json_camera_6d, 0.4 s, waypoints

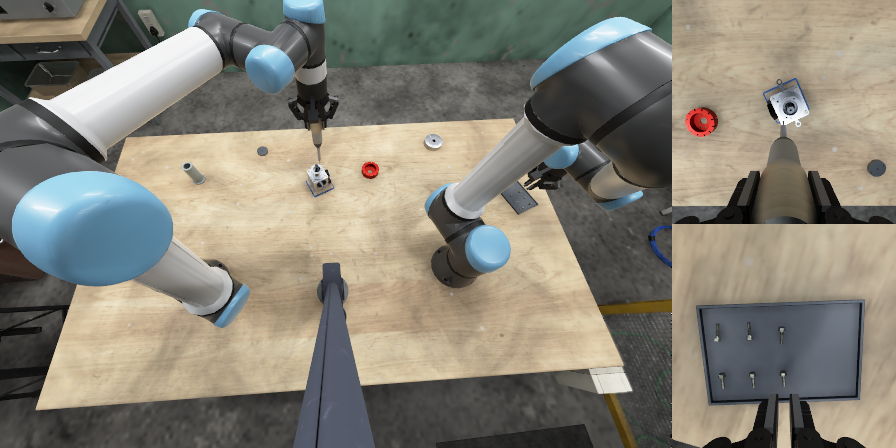R 727 -149 907, -1 38 93, -40 -85 34, 9. L -60 -298 716, 0 38 93, -100 6 -2, 37. Camera 839, 0 -38 -92
{"right": {"position": [0.727, -0.149, 0.907], "rotation": [-0.918, 0.363, -0.159, -0.396, -0.851, 0.344], "gripper": 0.009}, "left": {"position": [-0.060, -0.298, 0.716], "rotation": [0.061, 0.924, -0.378, -0.998, 0.057, -0.023], "gripper": 0.037}}

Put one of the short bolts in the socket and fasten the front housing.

{"right": {"position": [0.727, -0.149, 0.907], "rotation": [-0.918, 0.363, -0.159, -0.396, -0.851, 0.345], "gripper": 0.009}, "left": {"position": [-0.060, -0.296, 0.721], "rotation": [0.061, 0.924, -0.378, -0.998, 0.056, -0.024], "gripper": 0.028}}
